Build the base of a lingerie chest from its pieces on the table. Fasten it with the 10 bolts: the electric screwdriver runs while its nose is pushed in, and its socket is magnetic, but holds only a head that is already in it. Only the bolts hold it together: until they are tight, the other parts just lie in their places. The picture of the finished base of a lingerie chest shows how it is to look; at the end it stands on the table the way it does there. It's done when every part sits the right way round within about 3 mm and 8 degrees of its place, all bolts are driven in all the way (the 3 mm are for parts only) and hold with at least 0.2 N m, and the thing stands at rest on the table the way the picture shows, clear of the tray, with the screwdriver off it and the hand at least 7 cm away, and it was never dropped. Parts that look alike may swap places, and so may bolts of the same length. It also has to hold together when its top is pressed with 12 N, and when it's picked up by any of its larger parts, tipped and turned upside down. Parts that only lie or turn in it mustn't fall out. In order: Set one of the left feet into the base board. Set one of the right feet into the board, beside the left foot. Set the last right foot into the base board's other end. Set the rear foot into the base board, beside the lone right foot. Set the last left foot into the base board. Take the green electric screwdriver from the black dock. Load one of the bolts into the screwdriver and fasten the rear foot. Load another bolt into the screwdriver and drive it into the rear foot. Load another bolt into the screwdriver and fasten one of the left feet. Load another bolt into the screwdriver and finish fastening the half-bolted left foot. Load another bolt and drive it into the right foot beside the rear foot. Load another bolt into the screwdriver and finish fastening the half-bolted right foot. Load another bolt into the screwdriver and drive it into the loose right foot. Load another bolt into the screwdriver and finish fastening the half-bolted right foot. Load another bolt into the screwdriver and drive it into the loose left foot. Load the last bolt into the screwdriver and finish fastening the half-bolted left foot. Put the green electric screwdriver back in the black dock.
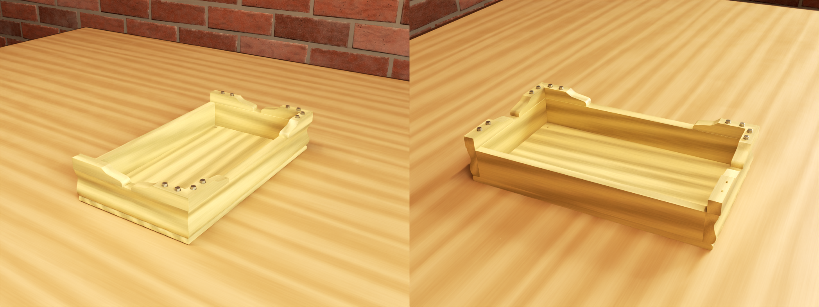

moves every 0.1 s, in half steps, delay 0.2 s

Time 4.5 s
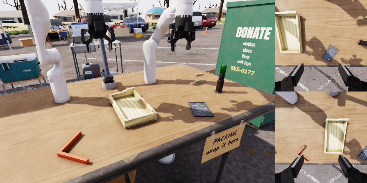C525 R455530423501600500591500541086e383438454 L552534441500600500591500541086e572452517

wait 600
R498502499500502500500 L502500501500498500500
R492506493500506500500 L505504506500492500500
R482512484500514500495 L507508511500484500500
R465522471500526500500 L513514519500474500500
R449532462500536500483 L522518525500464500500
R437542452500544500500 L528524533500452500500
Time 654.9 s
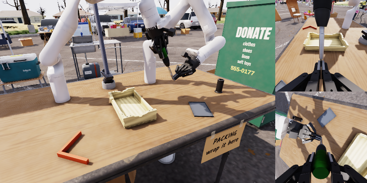C525 R531539444536591520440539431033e438462473 L548574452421552466460499591002e576464493

R500502500513532506500
R499502502513532506500
R500498500509522505500
hold
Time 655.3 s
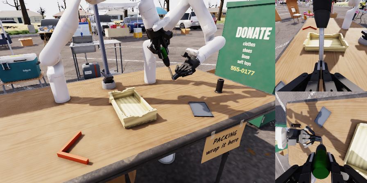C525 R531539444537590521424543450033e438462475 L548573452421551466460499592002e576464493

hold
hold
hold
hold
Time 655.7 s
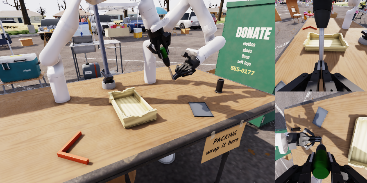C525 R531539444537590521417543463033e439462475 L548573452421551466460499592002e576464493

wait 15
L500500500500500500514
L500500500500500500503
hold
R496498499 L501498502
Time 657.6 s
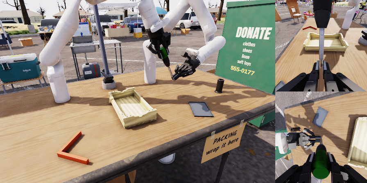C525 R531539444537590521417542463033e439462475 L548573452421551466460499591020e576464493

R490498497 L505496504
R481498488500500500500 L513492506501500496500
R469498478499500504500 L519490506505500489504
R453502461498500508500 L523488507509500478500
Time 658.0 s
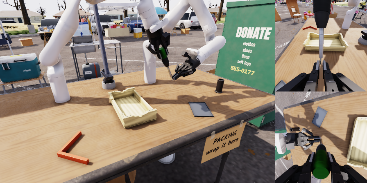C525 R530539443537591521417542463033e438462475 L549573452421551466460499591008e576464494

R441506447497500512500 L523488507513502469512
R429510435495500515500 L523488507518502459500
R425512430493500517500e502502480 L523490507522500452506
R423514427492500519500 L521488506524500449500
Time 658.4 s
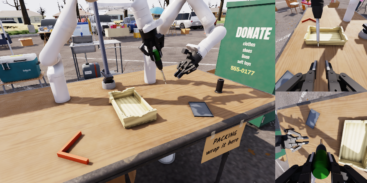C525 R520541434531593519415536462033e436460472 L554571454432567471460499592020e567457497

R427516429492500519500 L522490504524500449503
R432516432493500517500 L522490502520500452500
R439512438494500515500 L520490504519500456500
R442512443494500515500e509508482 L517490505519500458500
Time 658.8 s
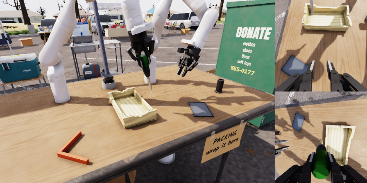C525 R504544419519597513411523460033e436460467 L558569455459590484459498591030e546446502

R435512437493500517500 L518492503518502459500
R427512429493500517500 L518492503516502461500
R431514432494500515500 L514494502513500469500
R445520446494500513500 L508494502511500478500
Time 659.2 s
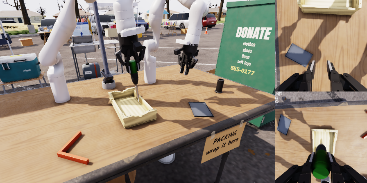C525 R491547405508599508409510459033e438462463 L562567456487599496458498591030e532442506

R463526464495500511500e517516492
R478526477496500507500 L501498498502502494500
R490522491499500504500 L502500501501500498500
R496516499
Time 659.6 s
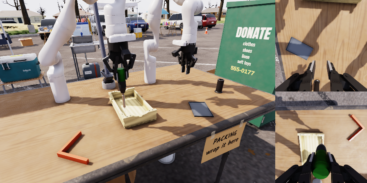C525 R480551395500600505409502459033e439464458 L564566457499600502458498591030e527441507

R500510500
R502504501
hold
hold
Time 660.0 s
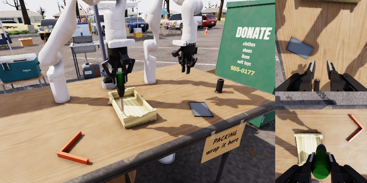C525 R479555394498600505409500459033e441465458 L564566457500600502458498591030e527441507

hold
hold
hold
hold
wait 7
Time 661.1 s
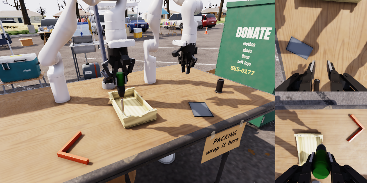C525 R479555394498600504409500459033e441465458 L564566457500600502458498591030e527441507

hold
hold
hold
hold
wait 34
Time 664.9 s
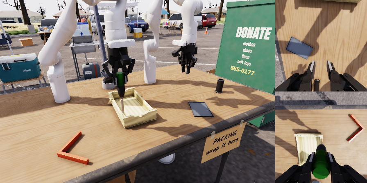C525 R479555394498600504409500459033e441465458 L564566457500600502458498591030e527441507

hold
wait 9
R500502500
R500504500
R500504500
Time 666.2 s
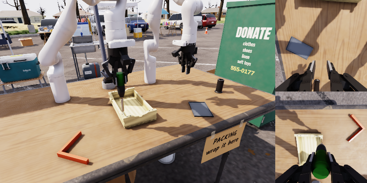C525 R479555394498600504409500459033e441465458 L564566457500600502458498591030e527441507

hold
R500500500
R500502500
hold
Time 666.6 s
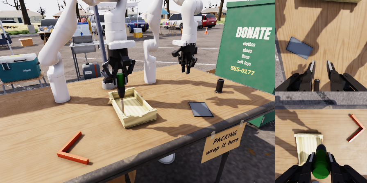C525 R479556394498600504409500459033e441465458 L564566457500600502458498591030e527441507

R500502500
hold
R500500500
R500500500
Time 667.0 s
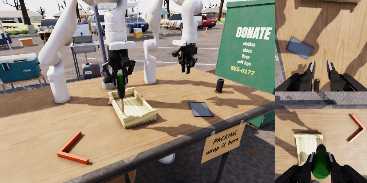C525 R479556394498600504409500459033e441465458 L564566457500600502458498591030e527441507

hold
hold
hold
hold
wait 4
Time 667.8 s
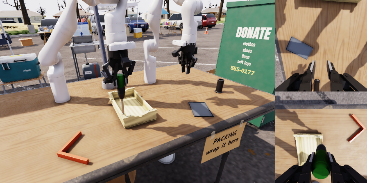C525 R479557394498600504409500459033e441466458 L564566457500600502458498591030e527441507

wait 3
R500500500
R498504499
R498510499
R500514500
R500516500
R499514502
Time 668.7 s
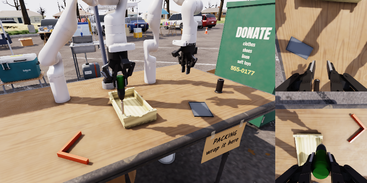C525 R479559394499600504409501459033e442466458 L564566457500600502458498591030e527441507

R497512503
R497514503
R497516503
hold
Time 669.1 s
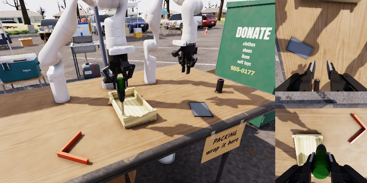C525 R479560394499600504409501459033e442466458 L564566457500600502458498591030e527441507

R499514504
hold
hold
R498514501
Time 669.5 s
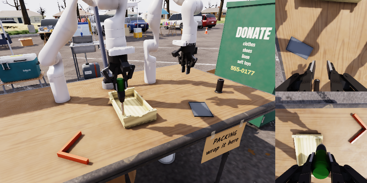C525 R479561394499600504409501459033e442466458 L564566457500600502458498591030e527441507

hold
hold
hold
hold
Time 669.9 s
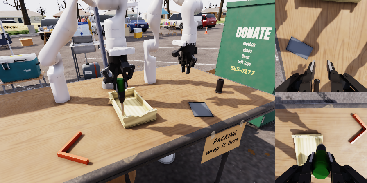C525 R479561394499600504409501459033e442466458 L564566457500600502458498591030e527441507

hold
hold
hold
hold
